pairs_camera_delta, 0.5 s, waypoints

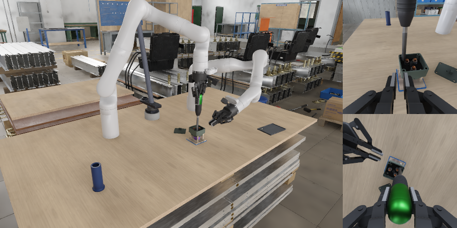R 139 -76 1217, 1 93 37, -51 33 -80, 32. L 229 44 1311, -81 51 -28, -50 -34 80, 12. Camera 645, 1 -92 -38

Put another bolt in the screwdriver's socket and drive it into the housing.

R: position x=-4 y=+0 z=+0 rotation rx=+0.0 ry=+0.1 rz=-0.3 grip=-9 | L: position x=+0 y=+1 z=+0 rotation rx=+0.0 ry=+0.0 rz=+0.1
